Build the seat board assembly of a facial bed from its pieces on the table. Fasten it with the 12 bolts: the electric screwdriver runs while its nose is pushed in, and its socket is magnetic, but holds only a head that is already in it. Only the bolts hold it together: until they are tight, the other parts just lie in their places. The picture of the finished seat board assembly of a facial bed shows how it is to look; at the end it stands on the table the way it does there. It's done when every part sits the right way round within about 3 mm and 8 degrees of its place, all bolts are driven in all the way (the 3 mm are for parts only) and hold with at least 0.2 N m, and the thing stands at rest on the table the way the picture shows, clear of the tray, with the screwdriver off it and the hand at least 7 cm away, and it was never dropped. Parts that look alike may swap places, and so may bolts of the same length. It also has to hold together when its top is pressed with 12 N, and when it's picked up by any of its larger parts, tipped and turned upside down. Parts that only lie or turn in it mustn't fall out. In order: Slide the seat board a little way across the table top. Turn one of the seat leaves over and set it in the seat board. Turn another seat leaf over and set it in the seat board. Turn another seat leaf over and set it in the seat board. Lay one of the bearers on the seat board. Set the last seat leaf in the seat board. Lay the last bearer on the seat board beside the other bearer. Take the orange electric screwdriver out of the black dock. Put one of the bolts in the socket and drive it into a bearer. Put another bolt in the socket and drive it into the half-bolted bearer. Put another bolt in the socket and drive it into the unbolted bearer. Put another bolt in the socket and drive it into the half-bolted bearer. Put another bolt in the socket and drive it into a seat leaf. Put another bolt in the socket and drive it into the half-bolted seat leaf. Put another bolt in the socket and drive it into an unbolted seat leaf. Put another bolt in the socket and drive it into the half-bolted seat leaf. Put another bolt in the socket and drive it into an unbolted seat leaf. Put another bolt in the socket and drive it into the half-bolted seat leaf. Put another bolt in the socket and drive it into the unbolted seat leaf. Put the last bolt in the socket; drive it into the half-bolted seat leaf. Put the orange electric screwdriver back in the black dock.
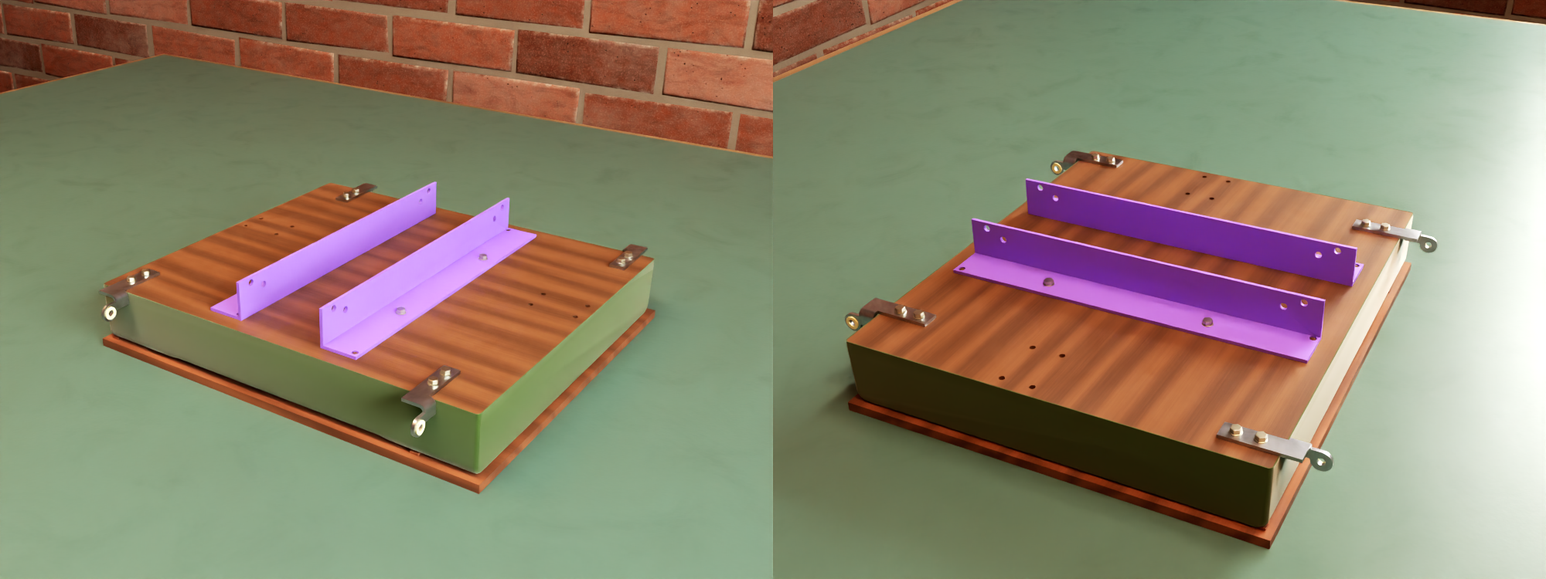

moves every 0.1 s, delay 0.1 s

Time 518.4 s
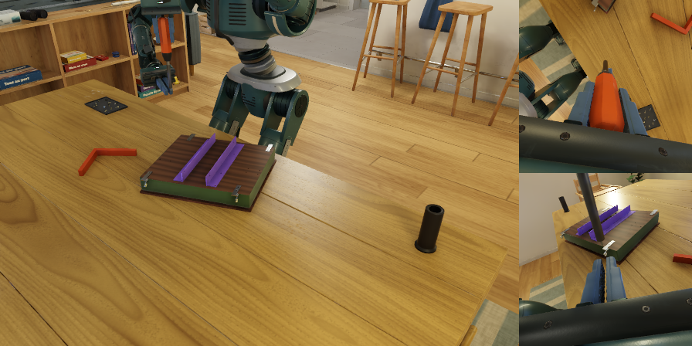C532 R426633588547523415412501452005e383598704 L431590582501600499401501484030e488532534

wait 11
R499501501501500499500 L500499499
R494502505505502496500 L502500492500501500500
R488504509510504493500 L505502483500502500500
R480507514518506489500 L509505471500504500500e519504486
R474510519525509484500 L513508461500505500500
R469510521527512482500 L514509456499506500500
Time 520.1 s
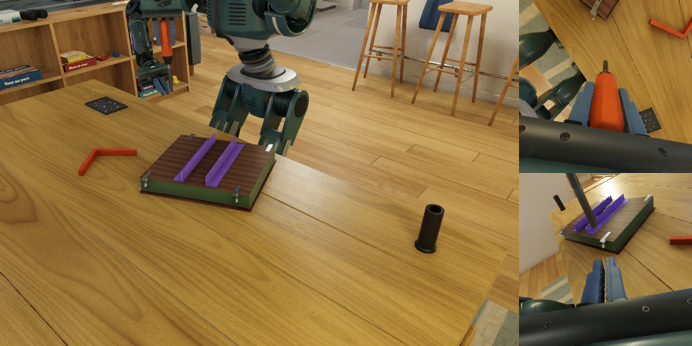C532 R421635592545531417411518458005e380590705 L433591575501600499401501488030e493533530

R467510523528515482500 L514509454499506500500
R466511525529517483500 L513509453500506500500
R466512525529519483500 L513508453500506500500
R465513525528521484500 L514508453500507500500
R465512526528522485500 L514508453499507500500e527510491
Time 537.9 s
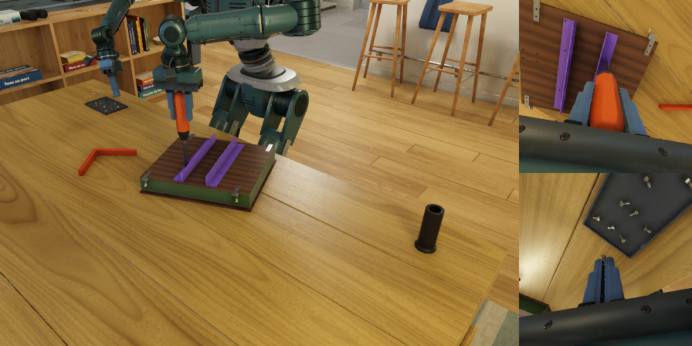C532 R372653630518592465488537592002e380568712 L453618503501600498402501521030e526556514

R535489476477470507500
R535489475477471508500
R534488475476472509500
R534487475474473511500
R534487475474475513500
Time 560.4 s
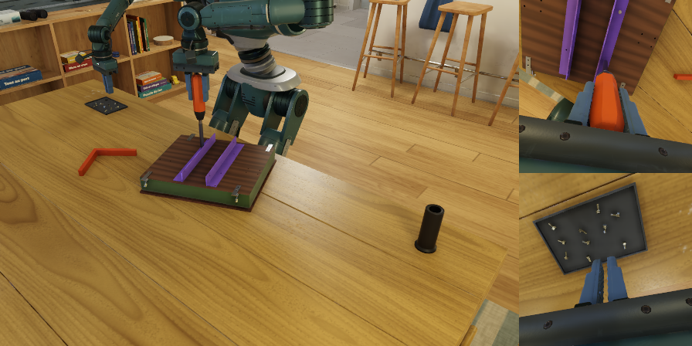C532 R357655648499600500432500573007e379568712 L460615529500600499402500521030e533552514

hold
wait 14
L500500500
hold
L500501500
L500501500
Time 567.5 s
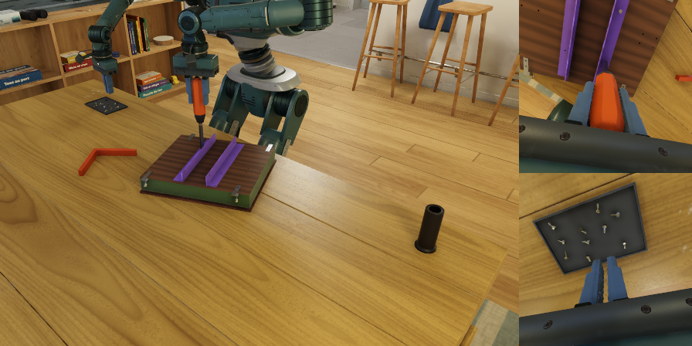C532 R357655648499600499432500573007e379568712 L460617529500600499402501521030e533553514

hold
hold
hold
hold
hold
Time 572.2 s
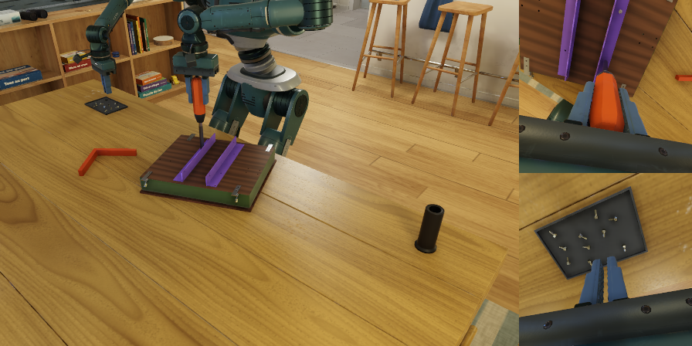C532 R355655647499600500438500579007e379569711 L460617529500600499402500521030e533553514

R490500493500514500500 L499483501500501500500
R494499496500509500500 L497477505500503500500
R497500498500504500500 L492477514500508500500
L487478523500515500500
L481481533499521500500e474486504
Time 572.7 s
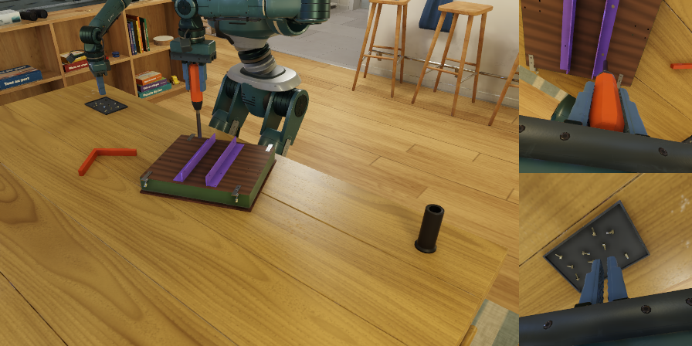C532 R351655644499600500454500589007e377571708 L458608533500600499405500530030e531550515

L478484539500525500500
L477485542500527500500
L477485542500527500500
L477485541500527500500e462489511
L476485540500527500500
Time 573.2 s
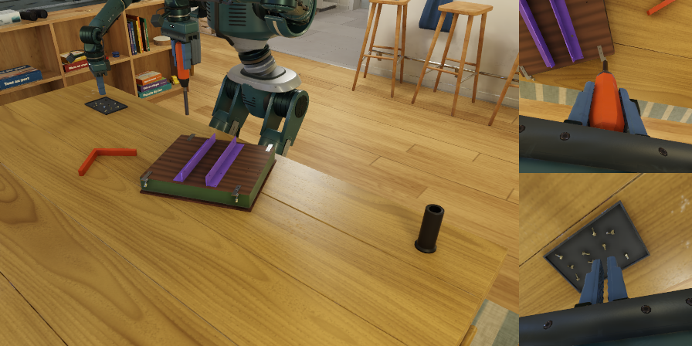C532 R351655644499600500454500589007e377572708 L446599555500600498430501571030e513544518

L476484540500527501500
L476485540501527500500
L476485539501526500500e464492521
L479487535500523500500
L485490525500516501500
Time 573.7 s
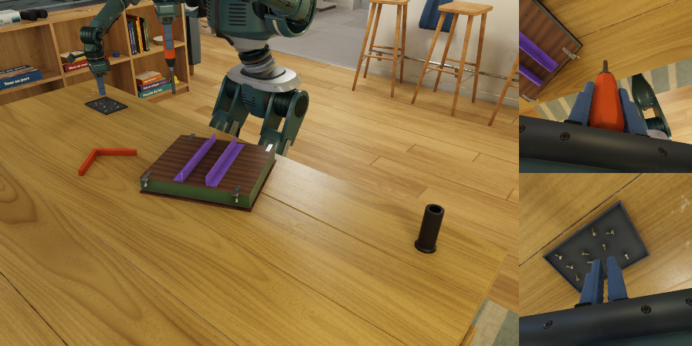C532 R351655645499600500453500589007e377572708 L433591576499600499473500596030e492539528

L491493516500510501500
L496496507500505500500
hold
hold
hold
hold
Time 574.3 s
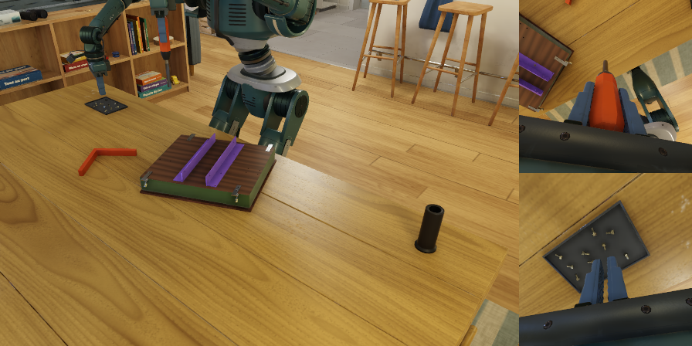C532 R351655644499600500453500589007e377572708 L429589582499600499486501599030e485538533

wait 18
R500501500
R500504500
R500509500
R500514500
R500516500
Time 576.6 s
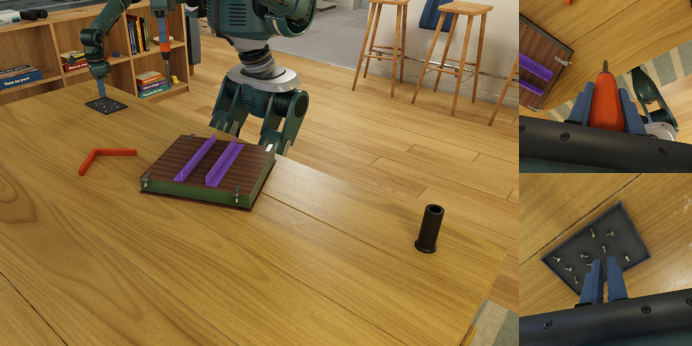C532 R351658645499600500453500589007e377572708 L429589582499600499486501599030e485538533

R500515500
R500512500
R500508500
R500505500
R500504500
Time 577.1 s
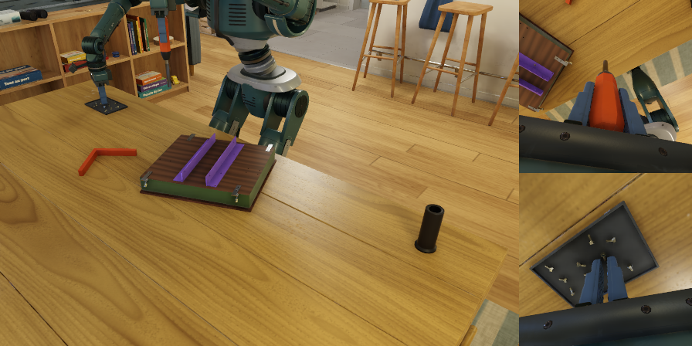C532 R351664644499600500453500589007e376575706 L429589582499600499486501599030e485538533

hold
R500501500
R500500500500500500497
hold
hold
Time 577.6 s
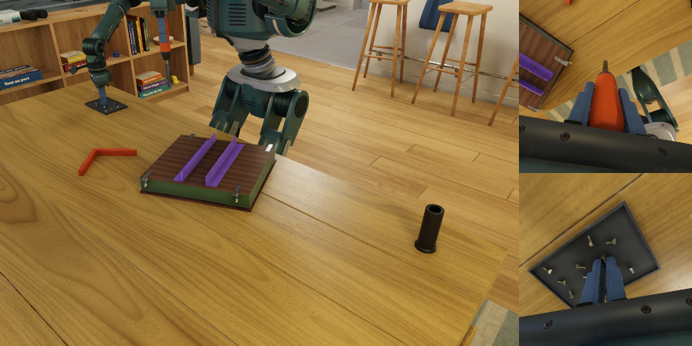C532 R351665644499600500453500589002e376575705 L429589582499600499486501599030e485538533

R500500500500500500497
hold
hold
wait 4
R500498501
R500495501
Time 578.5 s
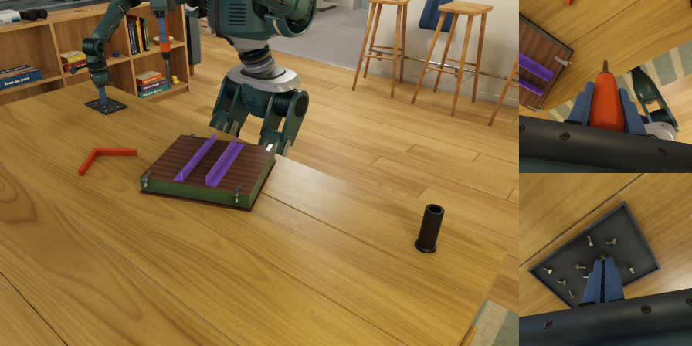C532 R351665644499600500453500589002e376575705 L429589582499600499486501599030e485538533

R503491499499499500500
R509487494497495499500
R516484488493490497500
R526484480487484494500
R535485473482479493500
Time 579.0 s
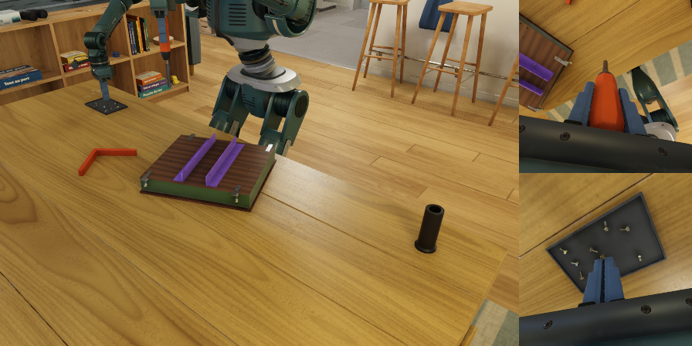C532 R356659641503600492444508583002e377573708 L429589582499600499486501599030e485538533

R541485469479476494500
R544485468478475496500
R545486468477476498500
R546486467475477499500
R545486468474478500500
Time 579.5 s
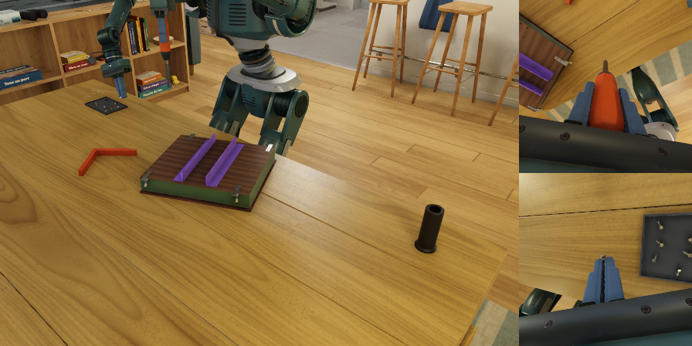C532 R379652623521589459417538540002e379569711 L429589582499600499486501599030e485538533

R543485469473479502500
R542484470473480504500
R542483470472482505500
R543483470471483506500
R542483470471485507500
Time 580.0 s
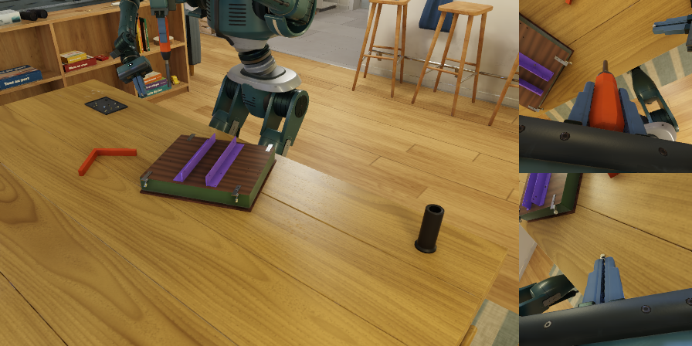C532 R402643606537562431409539486002e379572710 L429589582499600499486501599030e485538533

R541483471471487508500
R537485473473489509500
R535487474475491509500
R531489476478494508500
R524494478486497505500
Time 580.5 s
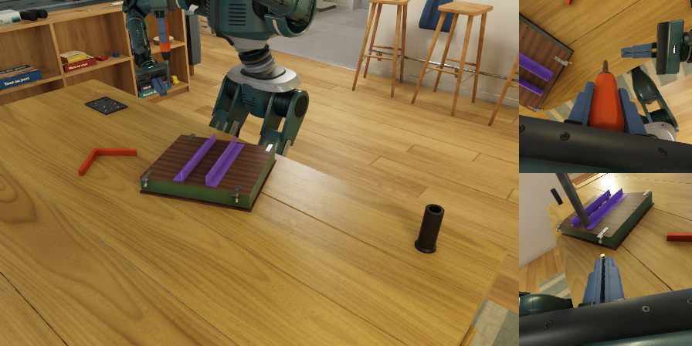C532 R423635590546529416412509454002e379589704 L429589582499600499486501599030e485538533

R516498481493498502500
R509501486497499501500
R505502492
hold
hold
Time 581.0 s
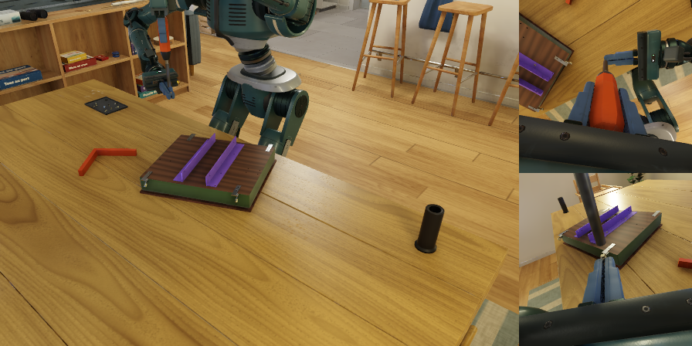C532 R429634582547522415412501452002e380600697 L429589582499600499486501599030e485538533

hold
R500500500
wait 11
L500498500500497500500
L500496500500494500500
L499496499500493500500
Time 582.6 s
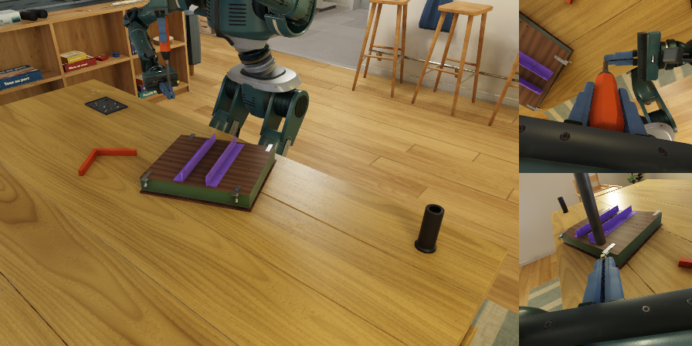C532 R429634582547522415412501452002e380600697 L429589582499600499483501599030e485538533

L499498499500492500500
L500500500500494500500
L500501501
L500501500
hold
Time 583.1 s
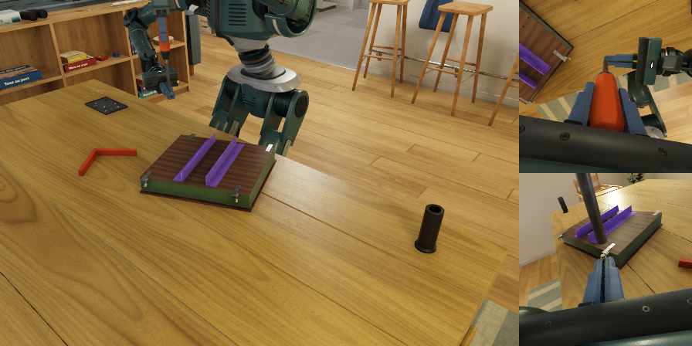C532 R429634582547522415412501452002e380600697 L429589582499600499474501597030e486537533

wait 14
L500500501
L501502501
L502505501
L503507500
L503507500
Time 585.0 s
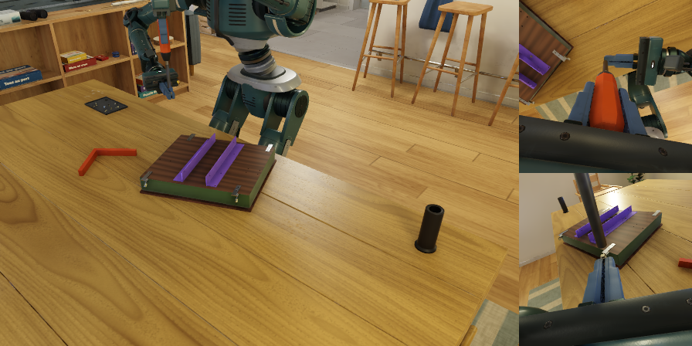C532 R429634582547522415412501452002e380600697 L430590582499600499474501597030e485538533

L502506500
L501504500500499500500
L501503500500497500500
L501501500500493500500
L500500500500489500500
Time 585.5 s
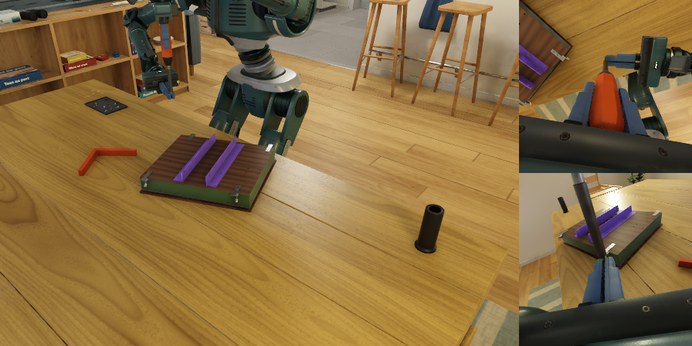C532 R429634582547522415412501452002e380600697 L430594582499600499472501596030e486539532

L500499500500487500500
L500500500500486500500
L500499500500486500500
L500499500500488500500e501494501
L500499500500493500500
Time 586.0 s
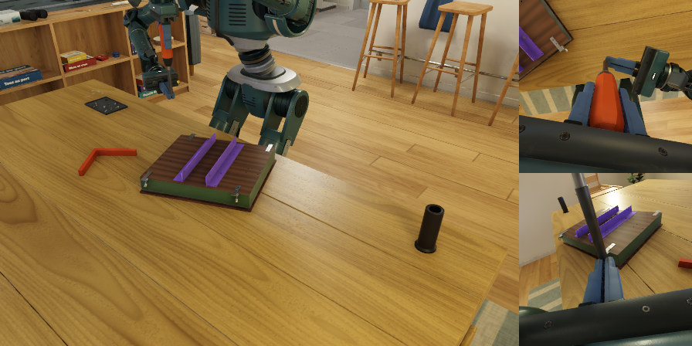C532 R429634582547522415412501452001e380600697 L431594582499600499450501587030e486538532

L500499500500498500500
L499499500500502500500
L499499500500504500500
L500499500500504500500
L500499500
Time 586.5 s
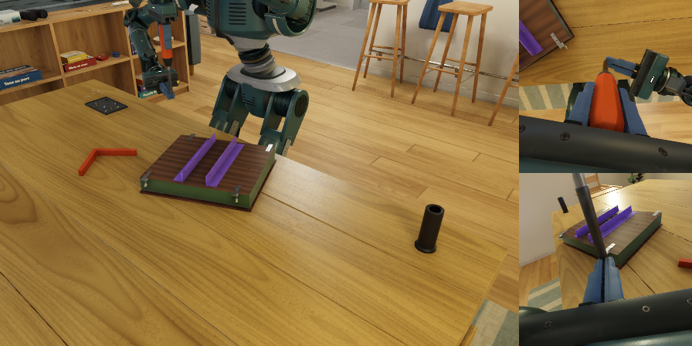C532 R429634582547522415412501452001e380600697 L430594582499600499447501585030e486537532

hold
hold
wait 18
R500500500500500500514
R500500500500500500506
hold
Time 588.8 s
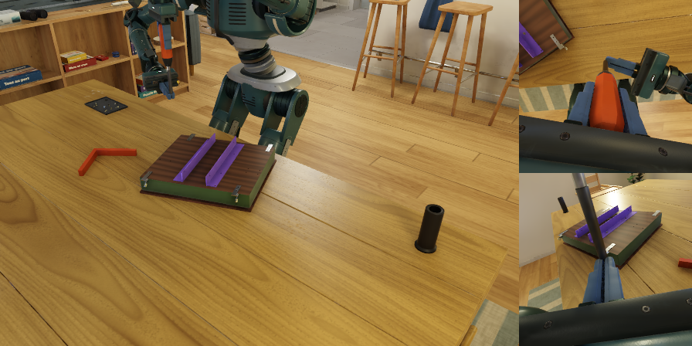C532 R429634582547522415412501452004e380600697 L430594582499600499449501586030e486537532

hold
hold
L500498500
L500496500
R499500502 L502493498500499500500
R496499506 L504492495500498500500
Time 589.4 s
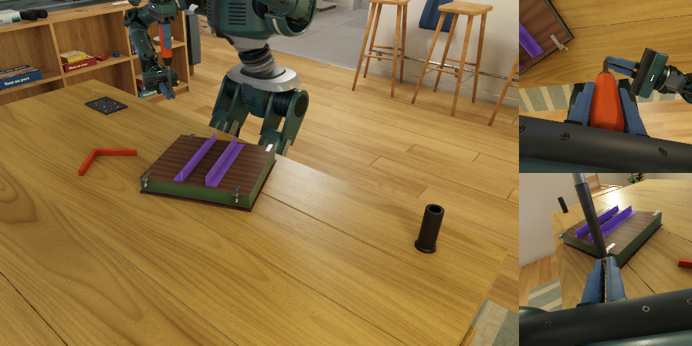C532 R429634582547522415412501452005e380600697 L430593582499600499448501586030e486537532

R491499512503500499500 L512494487500495500500
R486499518506499498500 L520498478500491500500
R478503524514499495500 L527503470500488500500
R470508530522500492503 L532508465500486500500e542504479
R464510533528501491500 L535511462500485499500
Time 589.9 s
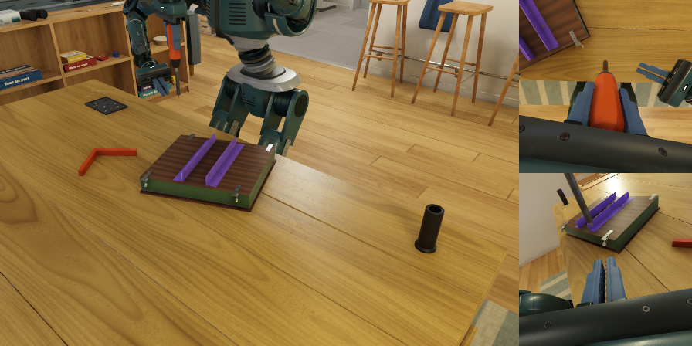C532 R421635592549533419413513452005e379591703 L440593571499600498436500577030e497537526

R463512534531503491500 L535510461500486499500
R461514535533505492500 L535510461500486500500e550509486
R460514535534506493500 L534509462500485500500
R459514535534507495500 L533508463500485500500
R459515535533509496503 L533509463500485499500
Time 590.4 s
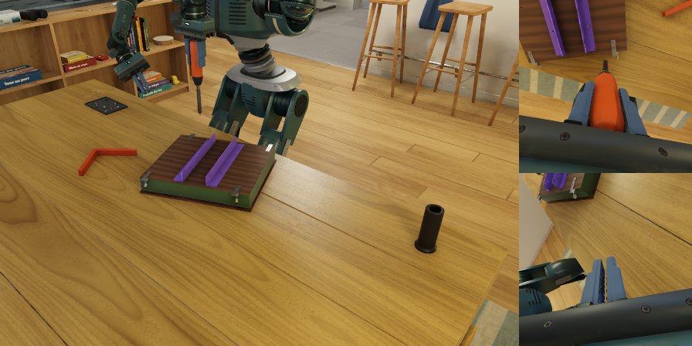C532 R400642611552566445415549479005e378573709 L459599550499600499417500556030e524542517

R459515535533510498500 L533508463500485499500
R458514536533511500500 L534508462500485500500e546512505
R458512536533512502500 L533510462499486500500
R459511537532513504500 L531511465499486500500
R459511537531513507500 L524513472500489499500
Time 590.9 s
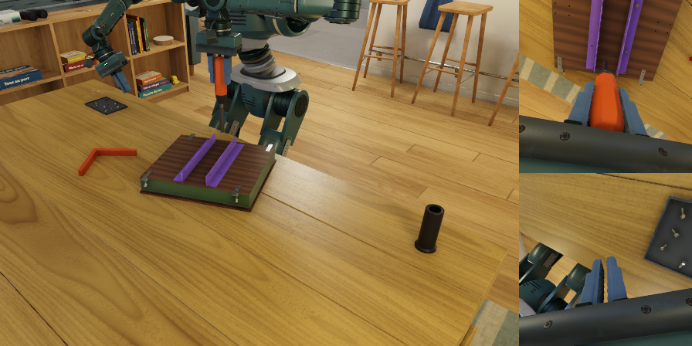C532 R378648632545588483417548529006e377573707 L477604529499600498405500531030e549550517

R458511537530513509500 L516514480500492499500
R459510535529513510500 L508512488
R462509534527513511500 L502509496
R469507526521510510500 L500505500
R479506517514507507500 L500501501
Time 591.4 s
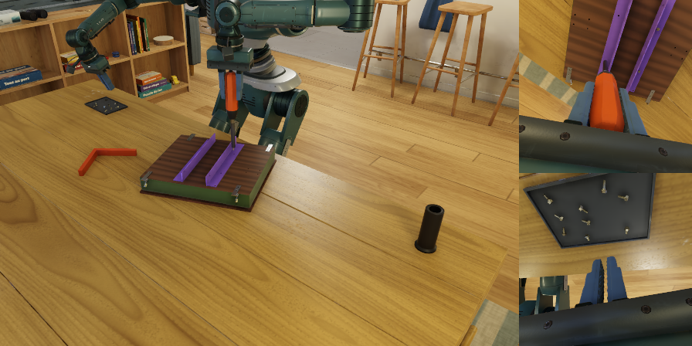C532 R356653652531593521425509566006e374577702 L483611521501600498402501521030e558555520

R488504509508503504500
hold
hold
hold
hold
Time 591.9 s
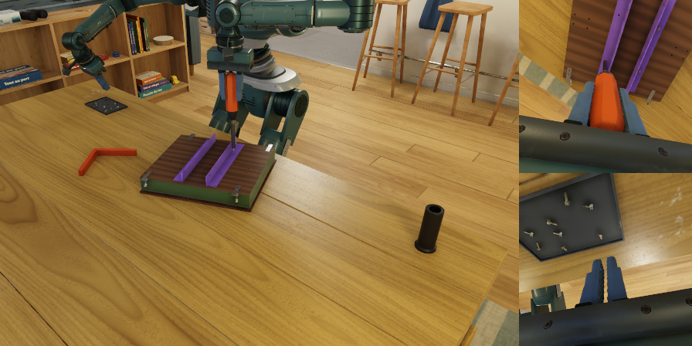C532 R352654655527592529428499569006e373579699 L484611522500600498402501521030e558555520

hold
hold
hold
hold
hold
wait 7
